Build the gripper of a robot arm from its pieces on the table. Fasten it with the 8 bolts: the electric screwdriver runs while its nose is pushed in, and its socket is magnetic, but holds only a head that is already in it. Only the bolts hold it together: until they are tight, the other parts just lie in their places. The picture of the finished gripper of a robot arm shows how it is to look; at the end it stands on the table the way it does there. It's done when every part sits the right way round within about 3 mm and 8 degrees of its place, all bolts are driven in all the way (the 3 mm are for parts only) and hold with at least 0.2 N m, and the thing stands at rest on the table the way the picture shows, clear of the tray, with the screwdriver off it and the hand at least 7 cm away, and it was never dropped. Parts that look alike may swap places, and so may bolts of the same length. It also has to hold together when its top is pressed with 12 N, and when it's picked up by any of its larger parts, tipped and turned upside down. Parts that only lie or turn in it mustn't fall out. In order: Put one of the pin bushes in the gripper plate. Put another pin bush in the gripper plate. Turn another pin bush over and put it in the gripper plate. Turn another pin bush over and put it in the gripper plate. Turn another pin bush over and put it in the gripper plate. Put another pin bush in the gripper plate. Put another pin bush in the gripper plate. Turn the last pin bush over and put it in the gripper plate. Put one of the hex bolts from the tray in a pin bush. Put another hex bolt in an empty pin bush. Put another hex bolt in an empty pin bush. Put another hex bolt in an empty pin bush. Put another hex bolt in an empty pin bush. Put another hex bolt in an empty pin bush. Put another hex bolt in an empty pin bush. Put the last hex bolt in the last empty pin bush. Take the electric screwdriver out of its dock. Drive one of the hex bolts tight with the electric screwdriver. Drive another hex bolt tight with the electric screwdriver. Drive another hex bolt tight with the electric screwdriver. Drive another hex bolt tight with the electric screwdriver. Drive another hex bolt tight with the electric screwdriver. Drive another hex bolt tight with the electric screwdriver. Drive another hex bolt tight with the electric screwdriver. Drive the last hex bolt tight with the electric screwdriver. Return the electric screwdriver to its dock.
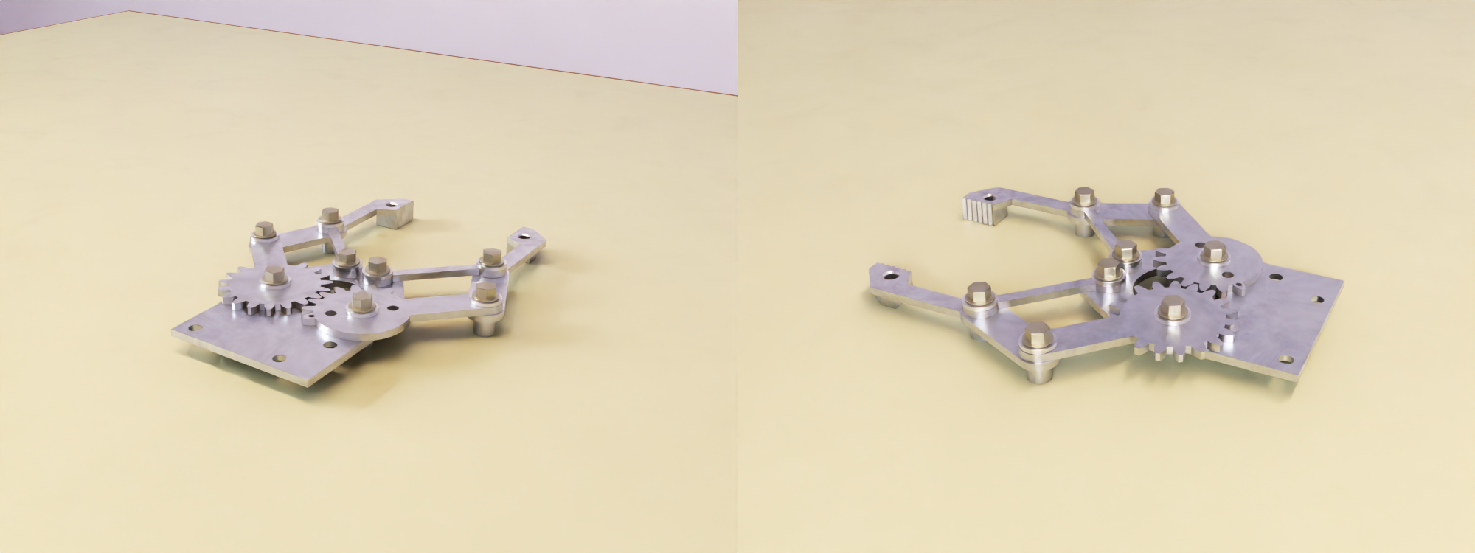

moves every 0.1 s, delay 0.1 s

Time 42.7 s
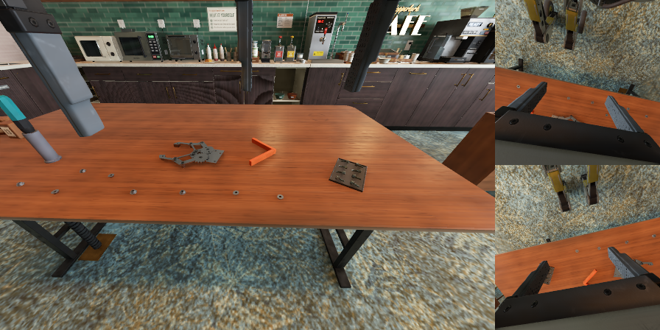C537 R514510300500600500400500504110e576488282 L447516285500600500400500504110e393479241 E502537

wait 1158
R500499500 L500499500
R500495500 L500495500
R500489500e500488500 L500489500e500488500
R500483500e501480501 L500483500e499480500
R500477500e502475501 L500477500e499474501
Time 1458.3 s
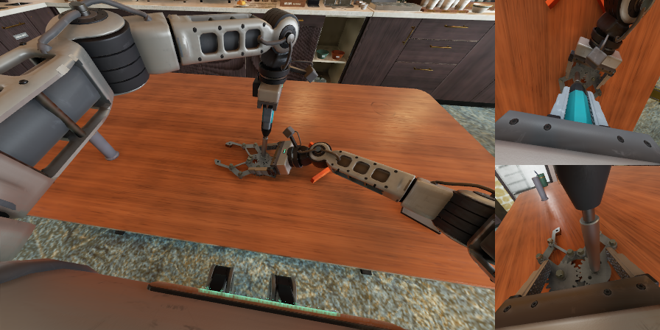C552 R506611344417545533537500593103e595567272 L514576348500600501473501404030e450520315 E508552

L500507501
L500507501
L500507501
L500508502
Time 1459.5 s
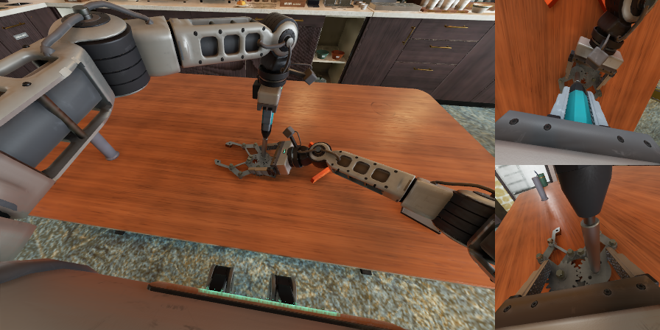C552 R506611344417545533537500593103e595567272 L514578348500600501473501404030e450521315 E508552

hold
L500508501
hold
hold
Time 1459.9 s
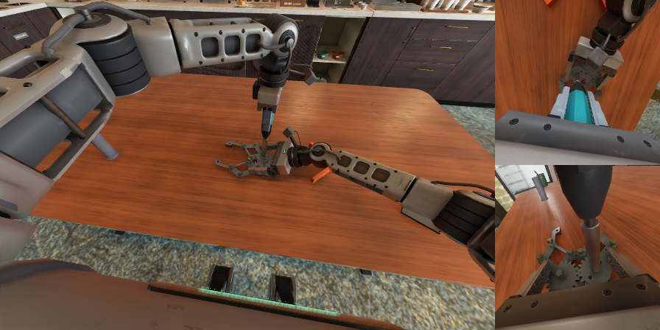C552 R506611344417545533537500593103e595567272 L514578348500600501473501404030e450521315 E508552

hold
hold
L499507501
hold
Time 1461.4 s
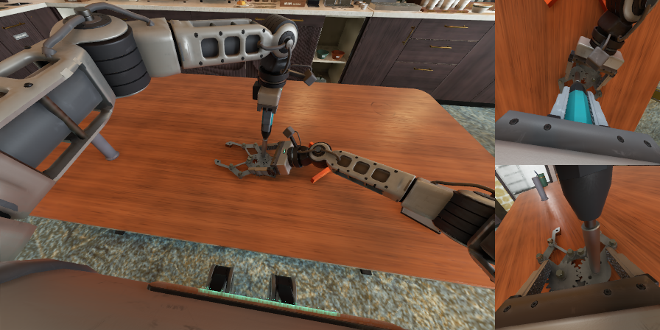C552 R506611344417545533537500593103e595567272 L514577348500600501473501404030e450520315 E508552

L499491501
L500487501
L500489501
L501495501
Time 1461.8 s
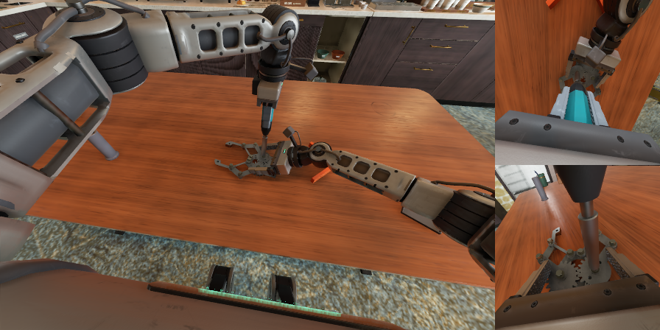C552 R506611344417545533537500593103e595567272 L514573348500600500473500404030e450518314 E508552

L500498501
hold
hold
hold
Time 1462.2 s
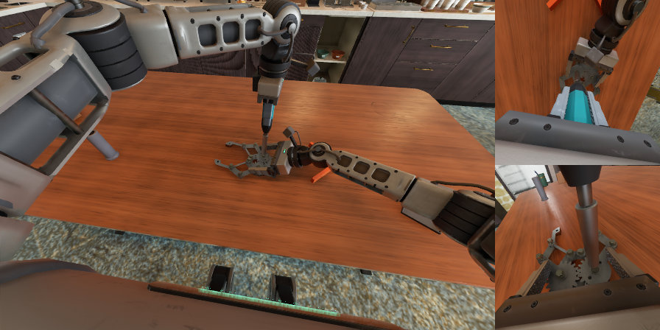C552 R506611344417545533537500593103e595567272 L514573348500600500473500404030e450518314 E508552

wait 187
L499500498
L497500492
L494500485
L491500479
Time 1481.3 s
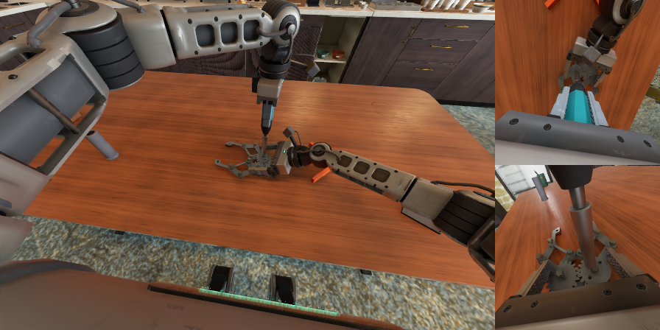C552 R506611344417545533537500593103e595567272 L513573344500600501473501404030e447518314 E508552

L491500477
L492500480
L494502486
L497504494
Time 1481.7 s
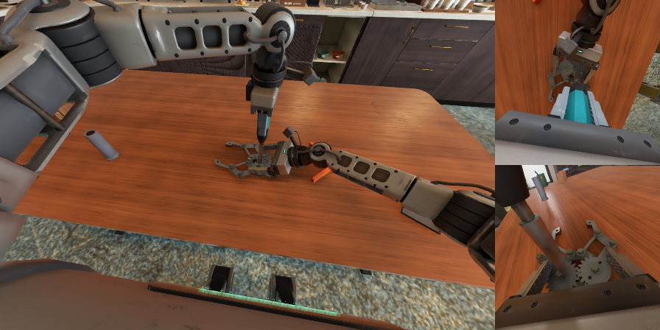C552 R506611344417545533537500593103e595567272 L509573335500600501473501404030e440517314 E508552

L499506499
L500506501
L500504501
L500504501
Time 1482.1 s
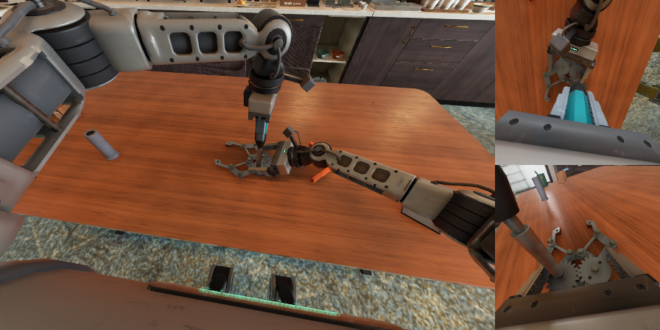C552 R506611344417545533537500593103e595567272 L509575334500600501473501404030e440518314 E508552

hold
L500505502
hold
L501505501
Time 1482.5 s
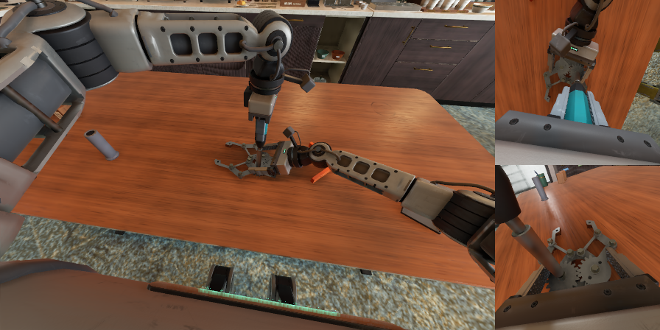C552 R506611344417545533537500593103e595567272 L509575334500600501473501404030e440518315 E508552

L501505501
L500506501
L500506501
hold
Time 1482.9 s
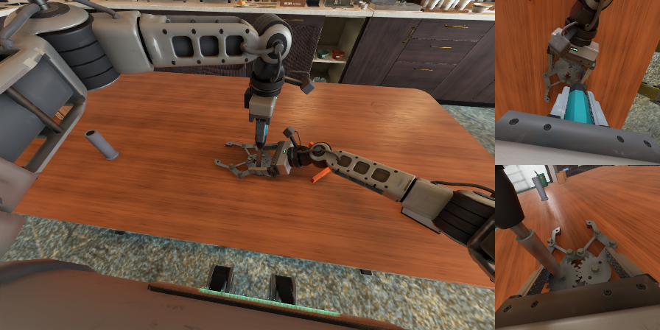C552 R506611344417545533537500593103e595567272 L509576334500600501473501404030e440519315 E508552

L500504501
hold
L500504501
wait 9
L500505501
L500506501
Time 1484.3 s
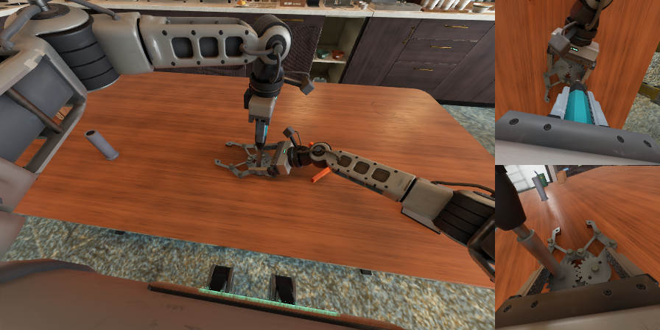C552 R506611344417545533537500593103e595567272 L509576334500600501473501404030e440519315 E508552

L500507501
L500507501
L500507502
L500507502
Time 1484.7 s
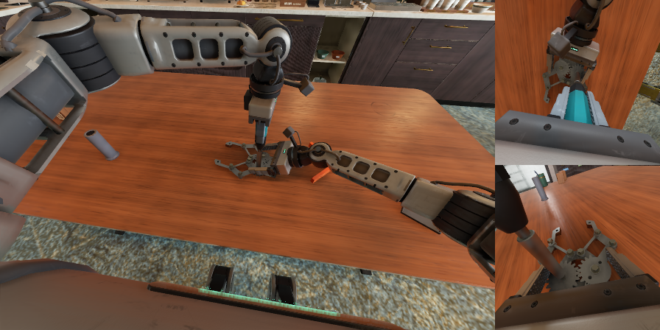C552 R506611344417545533537500593103e595567272 L509577335500600501473501404030e440519315 E508552

L500507501
L500507501
L500507501
L500507501
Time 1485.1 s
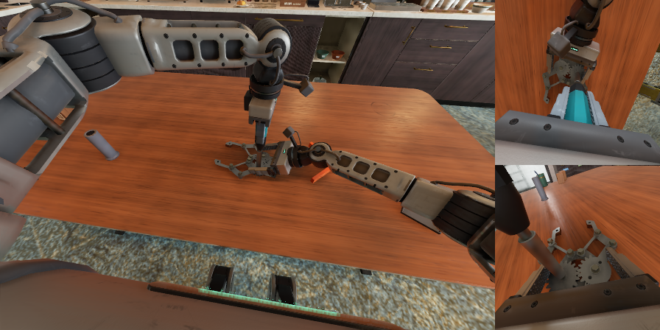C552 R506611344417545533537500593103e595567272 L509577334500600501473501404030e440519315 E508552

L500507501
L500507501
L500507501
L500507501
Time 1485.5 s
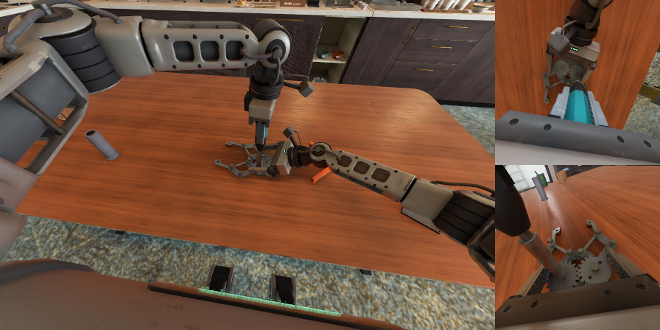C552 R506611344417545533537500593103e595567272 L509578334500600501473501404030e440520315 E508552

hold
L500507501
L500508501
hold
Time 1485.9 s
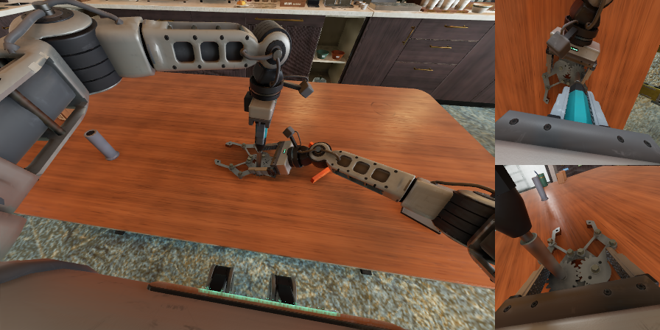C552 R506611344417545533537500593103e595567272 L509578334500600501473501404030e440520315 E508552

hold
hold
hold
hold
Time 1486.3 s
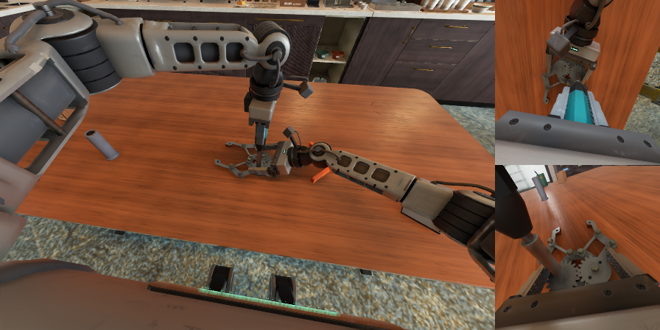C552 R506611344417545533537500593103e595567272 L509578334500600501473501404030e440520315 E508552

hold
L500506501
L500506501
hold
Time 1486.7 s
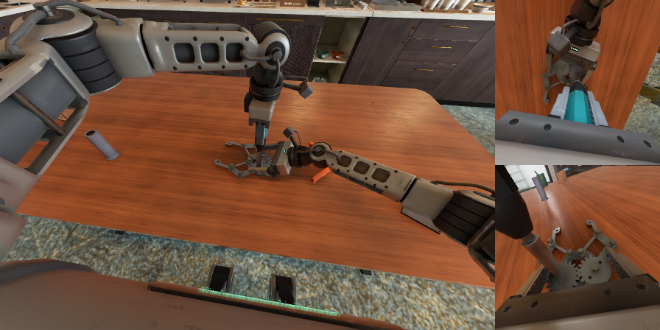C552 R506611344417545533537500593103e595567272 L509578335500600501473501404030e440520315 E508552

hold
hold
hold
L500505501
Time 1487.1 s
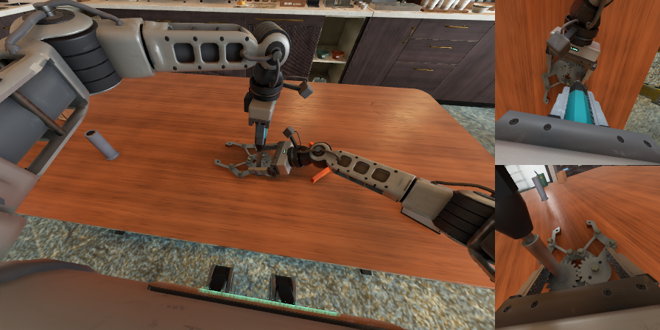C552 R506611344417545533537500593103e595567272 L509578335500600501473501404030e440520315 E508552

L500501501
L500496501
L499493501
L499489501
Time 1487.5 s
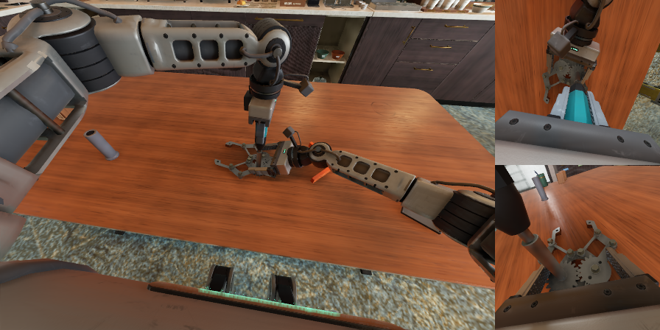C552 R506611344417545533537500593103e595567272 L509576334500600501473501404030e439519314 E508552

L500487501
L501491501
L500496501
hold
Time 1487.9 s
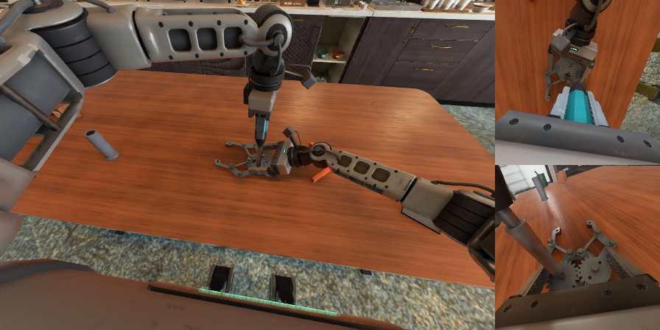C552 R506611344417545533537500593103e595567272 L509573334500600500473500404030e439517314 E508552

hold
hold
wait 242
L499500503
L495499508
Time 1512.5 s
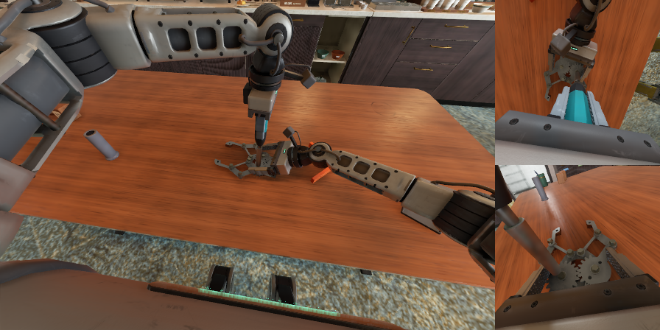C552 R506611344417545533537500593103e595567272 L509573334500600500473500404030e439517314 E508552

L489499513
L486500517
L486501517
L489502514
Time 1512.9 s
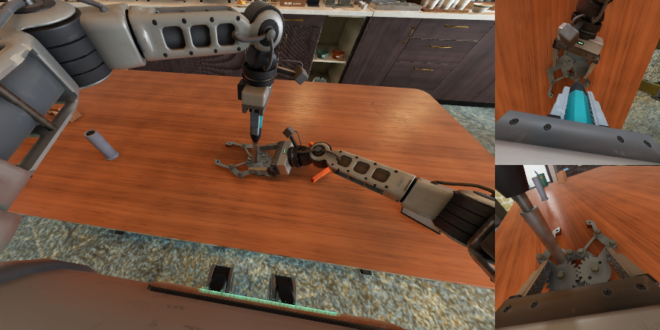C552 R506611344417545533537500593103e595567272 L504573340500600500473500404030e436518314 E508552

L493504510
L497504505
L499504502
L500504501
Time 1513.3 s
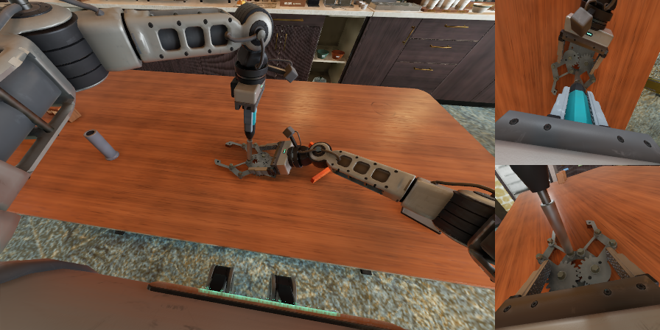C552 R506611344417545533537500593103e595567272 L501574343500600500473500404030e435519314 E508552

L500504502
L501504501
L500505501
hold
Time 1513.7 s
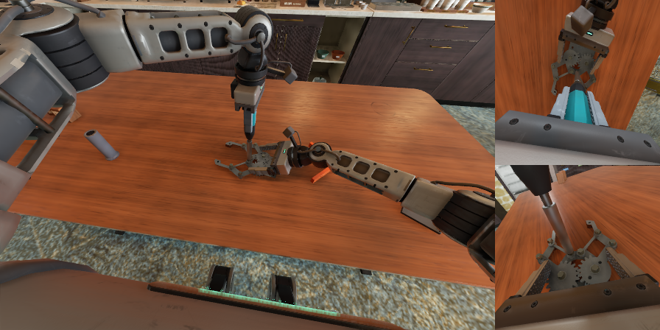C552 R506611344417545533537500593103e595567272 L501575343500600501473501404030e435519314 E508552

hold
L500505501
hold
L500506501
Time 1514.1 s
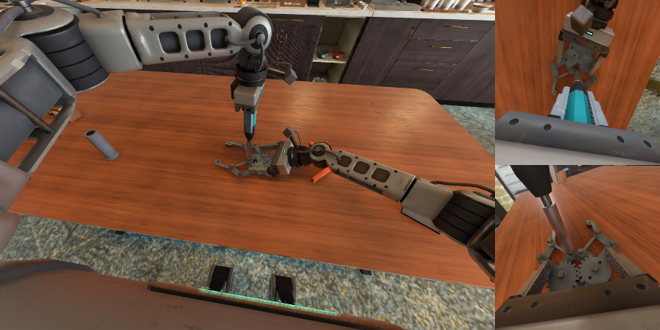C552 R506611344417545533537500593103e595567272 L501575343500600501473500404030e435519314 E508552

hold
L500506502
L501506501
hold
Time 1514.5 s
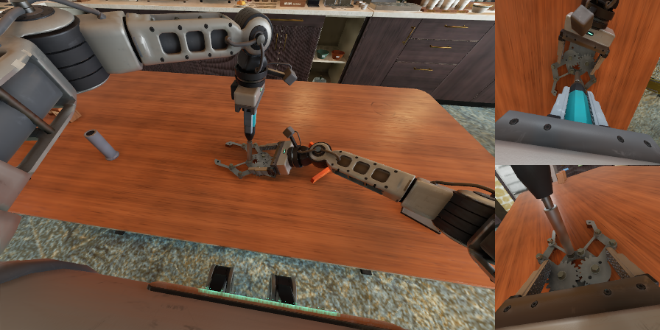C552 R506611344417545533537500593103e595567272 L501576343500600500473500404030e435519314 E508552

L500504501
L501504501
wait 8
L501505501
hold
L500506501
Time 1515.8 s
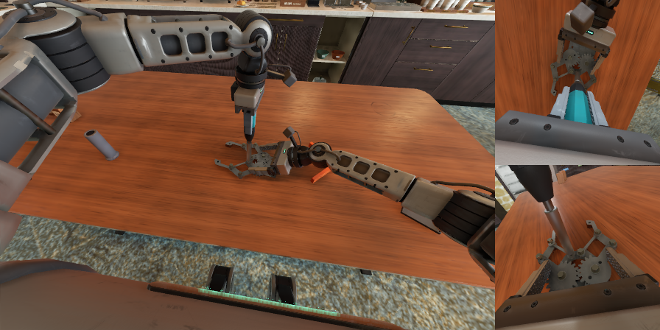C552 R506611344417545533537500593103e595567272 L501576343499600501473500404030e435520314 E508552

L500507502
L500508502
hold
L500507501
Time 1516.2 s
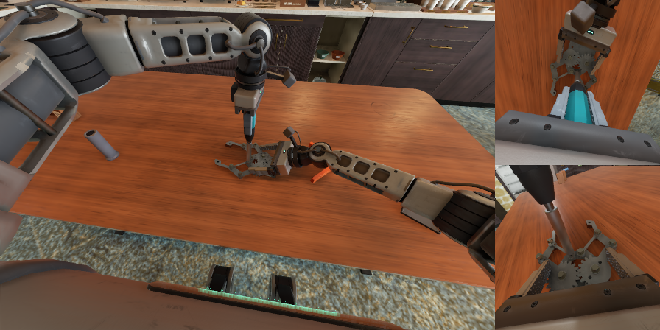C552 R506611344417545533537500593103e595567272 L501577343500600500473500404030e435520314 E508552

L500507501
L500508501
hold
hold
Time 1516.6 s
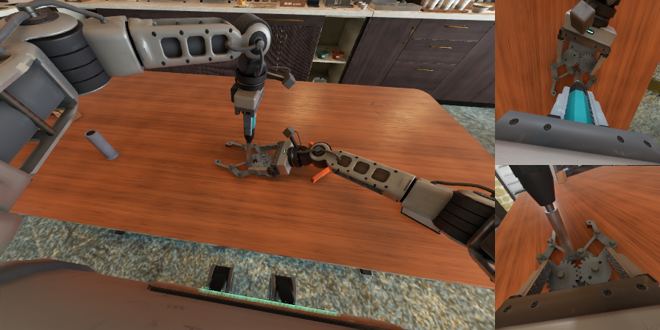C552 R506611344417545533537500593103e595567272 L501577343500600501473500404030e435520314 E508552

L500508502
hold
hold
L500508501
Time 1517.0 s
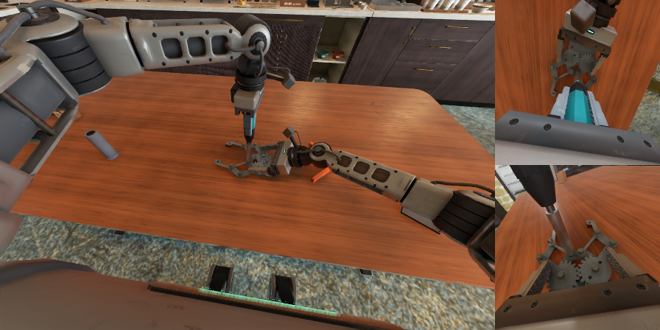C552 R506611344417545533537500593103e595567272 L501578343500600500473500404030e435520314 E508552

hold
L500508501
L501508501
L501508501
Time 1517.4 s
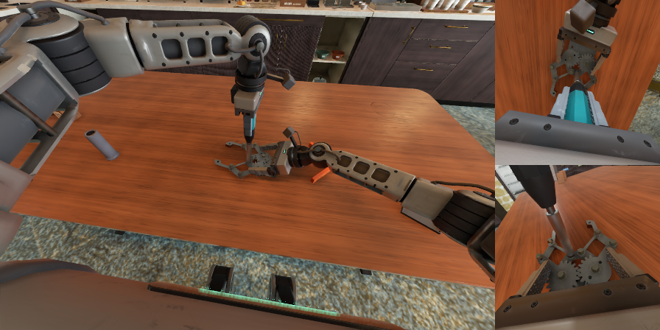C552 R506611344417545533537500593103e595567272 L501578343500600501473500404030e435521315 E508552

hold
hold
hold
L500507501
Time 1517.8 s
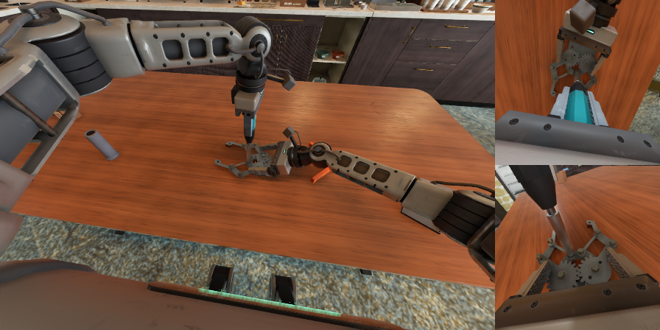C552 R506611344417545533537500593103e595567272 L501578343499600501473500404030e435521315 E508552

hold
hold
hold
hold
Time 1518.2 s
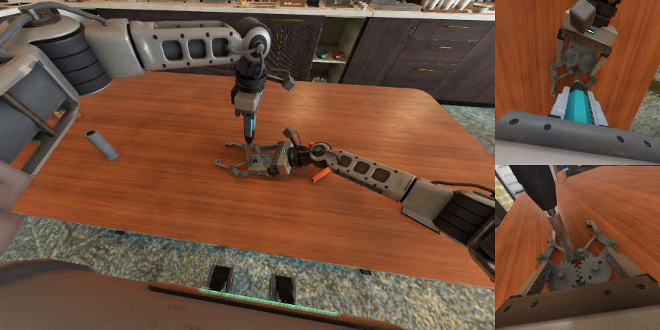C552 R506611344417545533537500593103e595567272 L501578343500600500474500403030e435521314 E508552

hold
hold
L501505501
L500501501
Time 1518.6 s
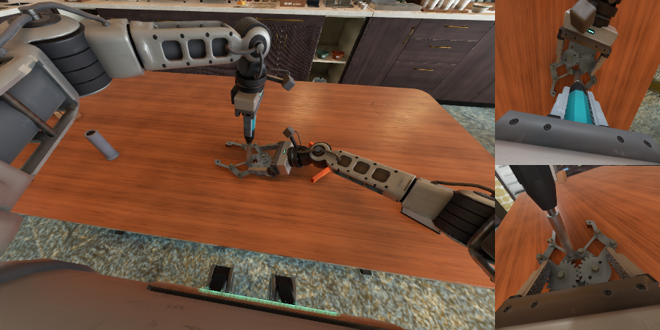C552 R506611344417545533537500593103e595567272 L501578343500600501473500404030e435521314 E508552

L500497501
L500493501
L500490500
L501487500
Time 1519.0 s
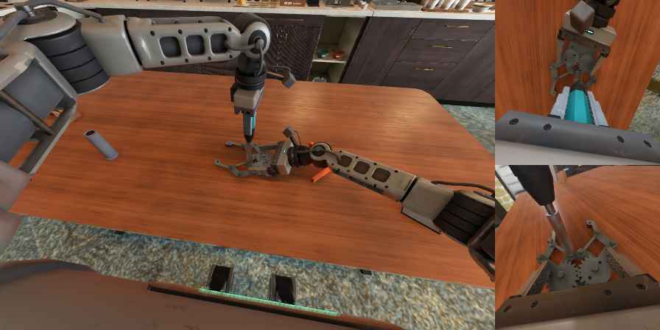C552 R506611344417545533537500593103e595567272 L501575342500600500473500404030e435519314 E508552

L501491501
L501495502
hold
hold
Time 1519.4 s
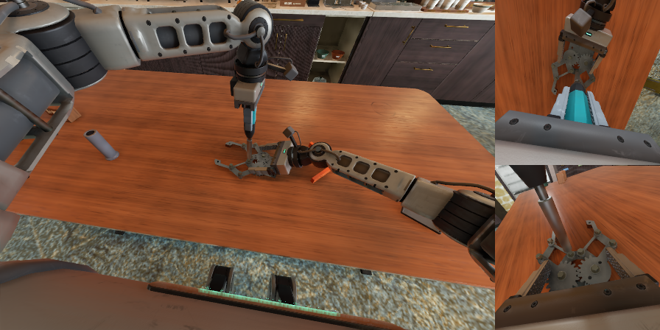C552 R506611344417545533537500593103e595567272 L501573342500600500473500404030e435518314 E508552

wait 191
L498500499
L495500493e492496498
L492500486
L489500479
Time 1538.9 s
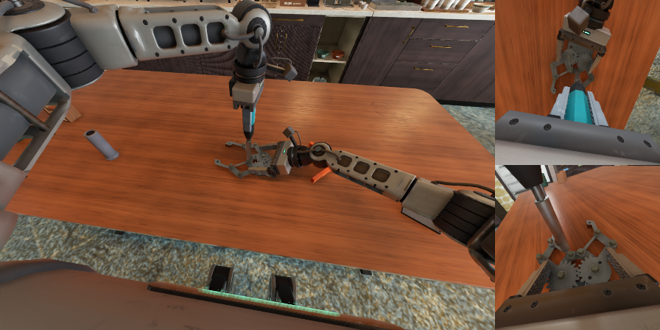C552 R506611344417545533537500593103e595566272 L499572339500600501473501404030e432516313 E508552

L487500477
L488500478
L491501482
L495503490
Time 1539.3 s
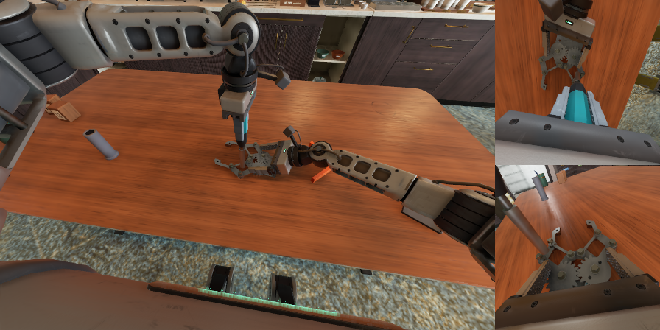C552 R506611344417545533537500593103e595566272 L494572329500600501473501404030e424516312 E508552

L498505497
L500506500
L500505501
L500503501
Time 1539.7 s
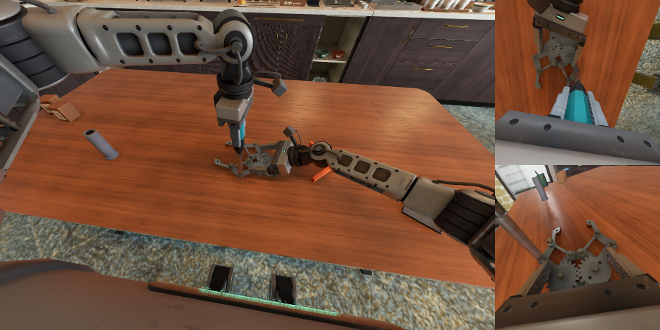C552 R506611344417545533537500593103e595566272 L494574328500600501473501404030e423517312 E508552

L500504501
L500505502
L500505502
L500505502
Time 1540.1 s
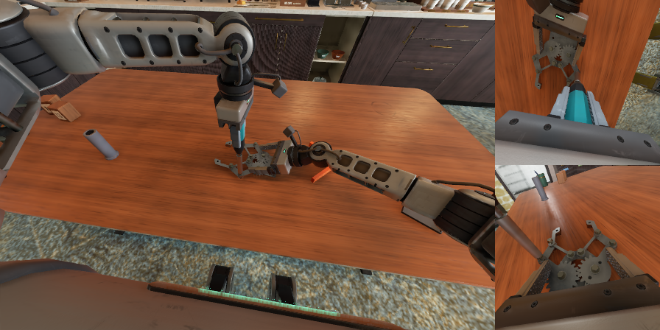C552 R506611344417545533537500593103e595566272 L494574328500600500473500404030e423517312 E508552

hold
L500505501
L500506501
hold
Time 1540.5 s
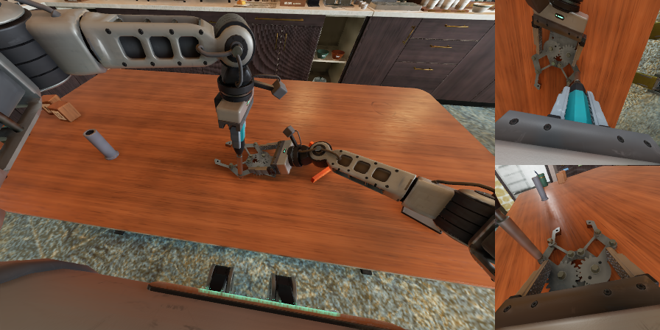C552 R506611344417545533537500593103e595566272 L493575328500600501473501404030e423518312 E508552

hold
L500504501
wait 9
L500504502
L501505502
L501506502
